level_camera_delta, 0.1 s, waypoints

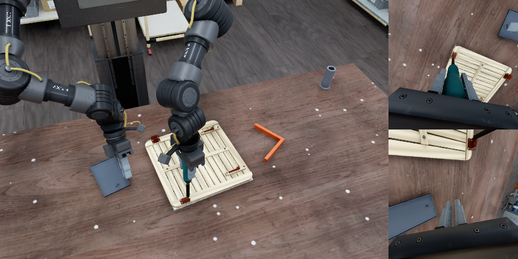R -211 903 624, 21 85 -49, 53 -52 -67, 9. L -14 821 581, 0 100 0, -54 0 84, 34. Base. Camera 1007, 1 74 67, 100 -1 0

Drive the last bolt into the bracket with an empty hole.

R471531504505479556501 L500499500500500500466 B500500500
